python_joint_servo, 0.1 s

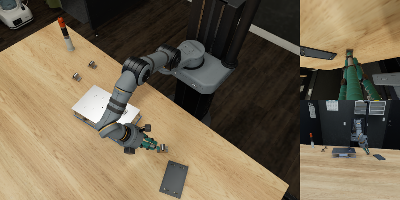R joints 13 -22 53 76 1 94 -37, 522 158 53, -47 40 -79, -3 -90 -44, 17. Torso joints 646. Base. Camera 866 438 1080, -42 -38 -83, -67 74 0
arm.servo_j([0.226, -0.390, 0.929, 1.332, 0.010, 1.640, -0.640])
arm.gripper.move(0.017)
torso.move(0.646)
base.move(0.000, 0.000, 0.000)

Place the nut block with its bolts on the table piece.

arm.servo_j([0.232, -0.455, 0.862, 1.371, -0.027, 1.582, -0.820])
arm.gripper.move(0.048)
